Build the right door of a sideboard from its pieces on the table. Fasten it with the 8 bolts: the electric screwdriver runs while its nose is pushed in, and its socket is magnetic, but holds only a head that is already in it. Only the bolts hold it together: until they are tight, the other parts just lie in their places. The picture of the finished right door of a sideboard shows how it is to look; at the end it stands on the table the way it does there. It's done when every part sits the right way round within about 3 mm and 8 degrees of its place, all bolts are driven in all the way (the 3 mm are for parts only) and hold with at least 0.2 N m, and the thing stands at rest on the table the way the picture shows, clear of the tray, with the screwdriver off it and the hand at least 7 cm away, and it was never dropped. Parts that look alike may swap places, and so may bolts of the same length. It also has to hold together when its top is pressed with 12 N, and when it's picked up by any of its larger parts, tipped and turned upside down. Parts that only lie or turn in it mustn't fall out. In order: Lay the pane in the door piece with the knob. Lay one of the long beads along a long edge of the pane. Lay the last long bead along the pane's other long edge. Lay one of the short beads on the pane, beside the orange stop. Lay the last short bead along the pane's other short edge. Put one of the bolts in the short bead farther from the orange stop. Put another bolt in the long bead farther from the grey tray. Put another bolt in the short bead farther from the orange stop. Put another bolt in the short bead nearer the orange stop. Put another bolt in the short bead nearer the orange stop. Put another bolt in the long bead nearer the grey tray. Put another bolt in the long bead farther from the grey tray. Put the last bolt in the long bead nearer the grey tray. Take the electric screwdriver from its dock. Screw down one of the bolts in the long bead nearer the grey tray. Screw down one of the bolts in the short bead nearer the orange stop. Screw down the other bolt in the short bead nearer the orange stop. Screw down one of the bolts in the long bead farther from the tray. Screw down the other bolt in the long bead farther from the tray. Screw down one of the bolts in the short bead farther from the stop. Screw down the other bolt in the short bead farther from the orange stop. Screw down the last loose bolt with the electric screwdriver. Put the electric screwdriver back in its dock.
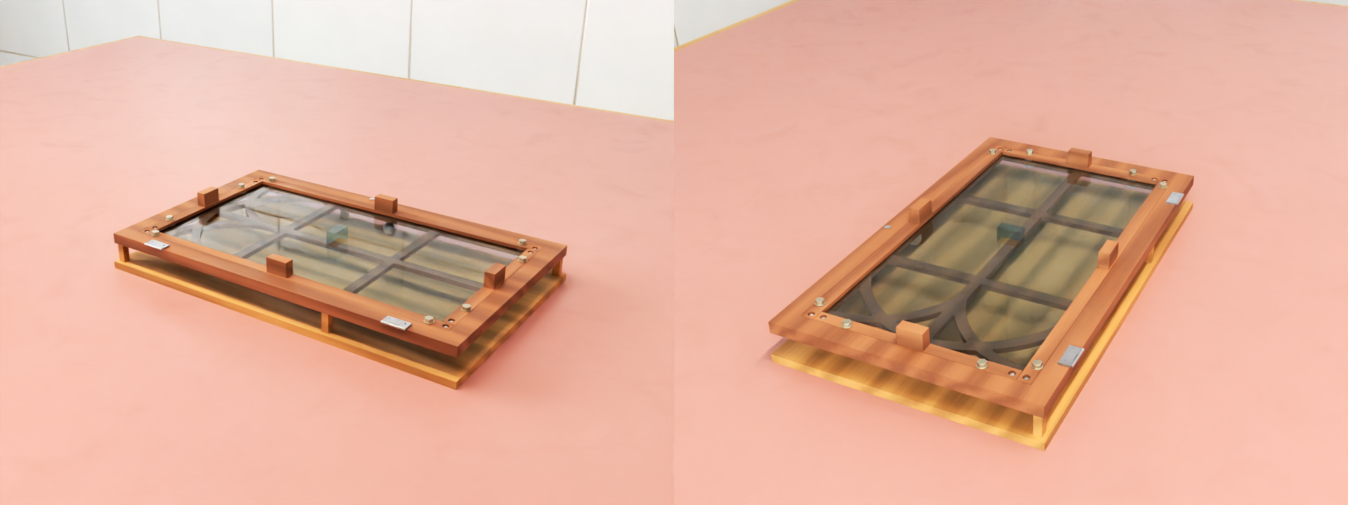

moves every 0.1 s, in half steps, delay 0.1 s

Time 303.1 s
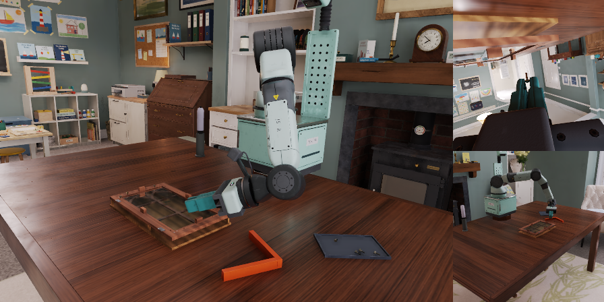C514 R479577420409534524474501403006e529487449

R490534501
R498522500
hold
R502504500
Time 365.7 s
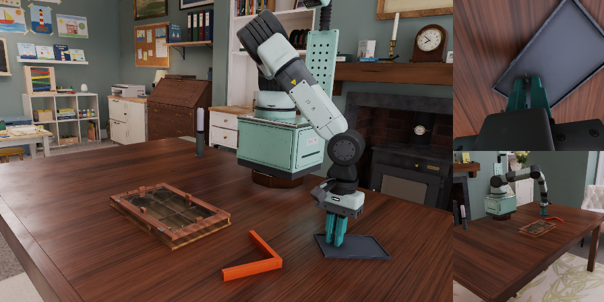C514 R568597419500600500576500435011e522479452

R500504500
R500502500500498500489
hold
hold
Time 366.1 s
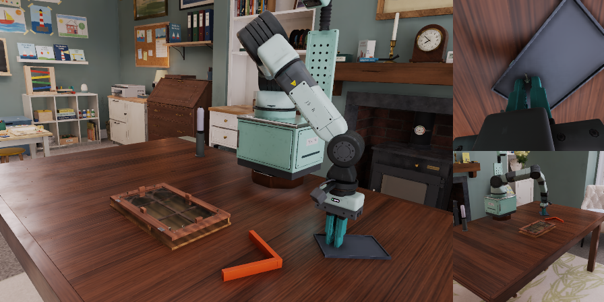C514 R568597419500600500577500436011e522480452

hold
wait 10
R500500500
R500486500
R498468502498502500500
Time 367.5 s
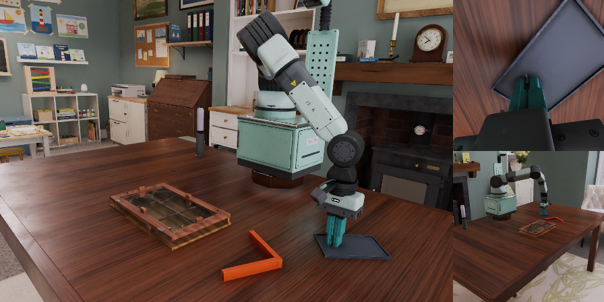C514 R568597419500600500577500436006e522480452

R486446503496504502500
R470432506494506504500
R443436514491512509500
R415452522487518513500
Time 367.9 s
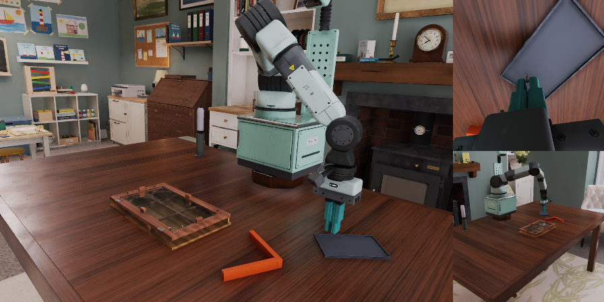C514 R565587419498600498575500434006e521470456

R400470525485524519500e491434539
R396482528483526521500
R396490530482526523500
R398492529482526523500
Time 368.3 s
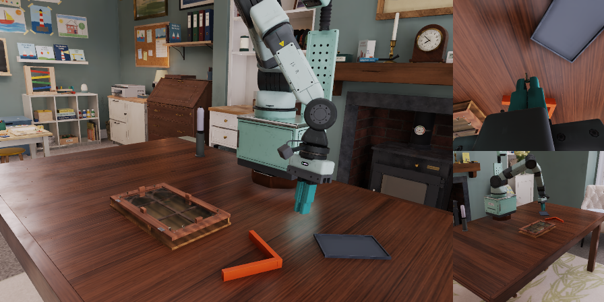C514 R545580424485598488564500423006e519456464

R398494531484528525500e499480514
R402494531486528525500
R400494535486528527500
R403492539488526527500
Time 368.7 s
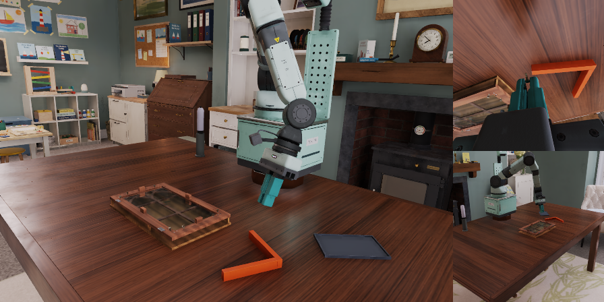C514 R527578430468593481550500413006e519451467

R407492543490526527500
R409494547492528529500
R410494553492528531500
R416494556492526529500
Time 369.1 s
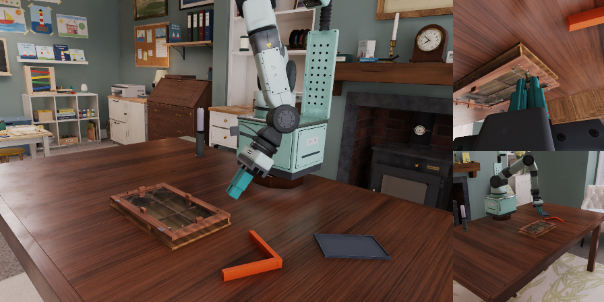C514 R504577440444581483529500404006e517452467

R418494562494526529500
R423496566496526528500e479530489
R427494567498526530500
R427496571500528530500
